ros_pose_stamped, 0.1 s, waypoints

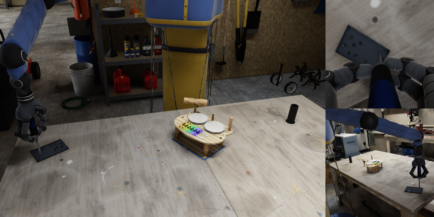R 895 -446 116, 2 -1 -100, 100 -8 2, 14, tips 0 -21 158, 15 16 160, -15 16 160. Base. Camera 1640 344 793, -83 -24 -50, -28 96 0
pose: {position: {x: 0.8946, y: -0.4463, z: 0.1159}, orientation: {x: 0.735, y: 0.678, z: 0.007, w: 0.010}}
gripper: {position: 0.0141}
thumb: {thumb_x: 0.0000, thumb_y: -0.0205, thumb_z: 0.1576}
index: {index_x: 0.0152, index_y: 0.0160, index_z: 0.1597}
middle: {middle_x: -0.0152, middle_y: 0.0163, middle_z: 0.1604}
base: {forward: 0.0000, left: 0.0000, turn_left: 0.000}

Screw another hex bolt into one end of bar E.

pose: {position: {x: 0.8918, y: -0.4468, z: 0.1163}, orientation: {x: 0.861, y: 0.508, z: 0.006, w: 0.011}}
gripper: {position: 0.0005}
thumb: {thumb_x: 0.0000, thumb_y: -0.0035, thumb_z: 0.1469}
index: {index_x: 0.0152, index_y: 0.0008, index_z: 0.1507}
middle: {middle_x: -0.0152, middle_y: 0.0042, middle_z: 0.1548}
base: {forward: 0.0000, left: 0.0000, turn_left: 0.001}
